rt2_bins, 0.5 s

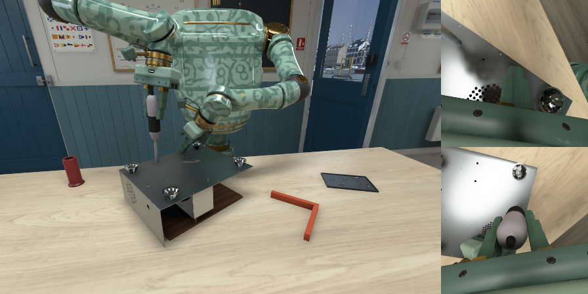R 403 -223 255, 12 -19 -97, -50 -86 10, 31. L 336 -158 121, -33 -55 -77, -85 53 -1, 0. Base. Camera 981 -120 364, -93 13 -35, 14 99 -1

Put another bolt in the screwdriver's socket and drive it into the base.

0 124 131 128 128 127 159 207 128 128 128 128 128 128 255 128 128 128
